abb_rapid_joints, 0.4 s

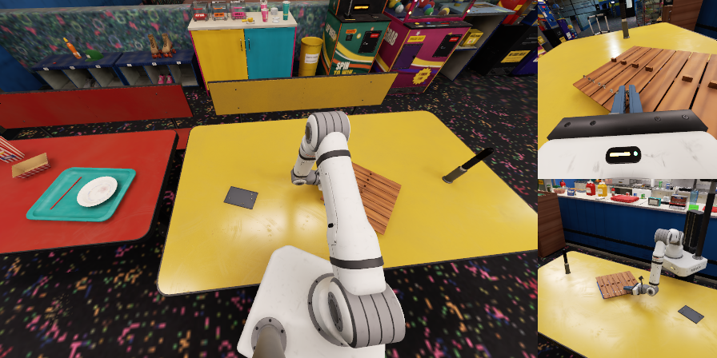R joints -29 65 104 -86 75 -8, 590 43 58, 44 -86 -27, -89 -44 -7, 6. Torso joints 525. Base. Head 22 55. Camera -10 178 785, 53 22 -82, 38 -92 0
MoveAbsJ [-28.6,64.6,103.5,-85.9,75.2,-8.4], vmax, fine, tool0;
g_MoveTo 5.9;
Set_torso [524.7];
Set_base [0.0,0.0,0.0];
Set_head [22.4,54.9];

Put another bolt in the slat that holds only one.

MoveAbsJ [-28.7,65.7,102.5,-86.0,75.5,-8.3], vmax, fine, tool0;
g_MoveTo 0.2;
Set_head [22.3,54.9];
